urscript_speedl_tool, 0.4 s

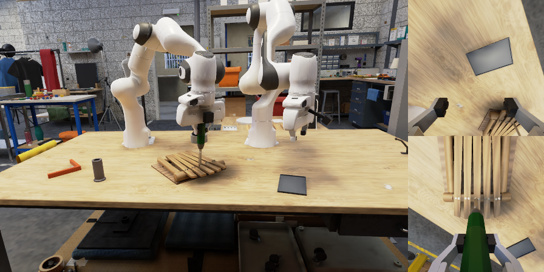R -19 238 958, -8 99 12, 83 0 56, 29. L 339 256 909, 0 100 1, -65 0 -76, 80. Camera 436, -1 26 96, 100 4 0

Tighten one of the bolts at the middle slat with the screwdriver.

speedl(in_tool([0.003, -0.001, 0.002, 0.00, 0.00, 0.00]), a=5) # right
rq_move(255) # right
speedl(in_tool([0.000, 0.000, 0.000, 0.00, 0.00, 0.00]), a=5) # left
rq_move(0) # left
